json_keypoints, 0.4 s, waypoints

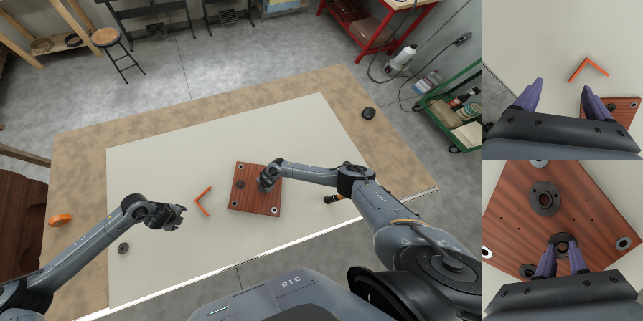R 360 -199 75, 0 0 -100, -91 -42 0, 26. L 321 250 230, 0 0 -100, 77 -64 0, 76. Base. Camera 213 -17 1023, 34 -11 -93, -30 -95 0
{"right": {"points": [360.5, -199.1, 195.0, 381.6, -189.2, 75.0, 339.3, -208.7, 75.0]}, "left": {"points": [320.2, 250.7, 350.3, 357.3, 219.6, 230.6, 283.8, 280.7, 230.1]}, "base": [0.0, 0.0, 0.000]}

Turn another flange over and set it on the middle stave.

{"right": {"points": [361.2, -199.2, 195.5, 380.4, -190.2, 75.5, 341.7, -208.0, 75.5]}, "left": {"points": [321.5, 250.3, 350.5, 358.5, 219.3, 230.7, 285.0, 280.4, 230.3]}, "base": [91.2, -19.1, 0.001]}
